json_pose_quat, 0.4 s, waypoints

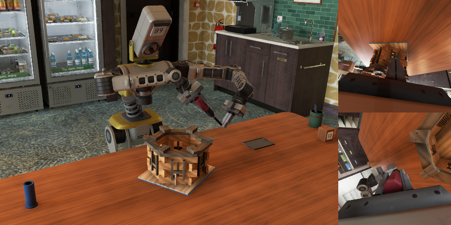R 456 85 296, 24 65 -72, -17 -70 -69, 30. L 442 221 173, 6 -65 -76, 100 8 0, 2. Base. Camera 1688 -857 827, -80 49 -34, 52 85 1
{"right": {"position": [0.456, 0.085, 0.296], "rotation": [0.365, -0.919, 0.127, -0.083], "gripper": 0.030}, "left": {"position": [0.442, 0.221, 0.173], "rotation": [0.256, 0.635, 0.690, -0.234], "gripper": 0.002}, "base": [0.000, 0.000, 0.000]}

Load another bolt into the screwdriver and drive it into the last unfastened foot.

{"right": {"position": [0.456, 0.083, 0.296], "rotation": [0.340, -0.910, 0.235, -0.035], "gripper": 0.000}, "left": {"position": [0.441, 0.219, 0.175], "rotation": [0.264, 0.632, 0.693, -0.226], "gripper": 0.000}}
